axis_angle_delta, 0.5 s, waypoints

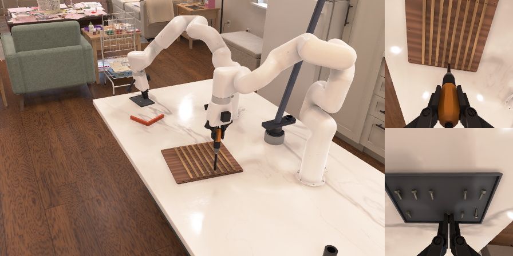R 416 -733 791, -22 -2 -97, 16 -99 -2, 2. L 417 121 965, 2 0 -100, -100 0 -2, 27. Camera 1141 1253 1740, -41 -77 -49, -89 46 2

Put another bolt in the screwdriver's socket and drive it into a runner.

right position: 0.0 0.0 -0.1; rotation: 0.26 0.94 -0.23 0.2; gripper: 0.0
left position: 0.3 -0.1 0.6; rotation: 0.49 0.86 -0.13 0.6; gripper: 0.1
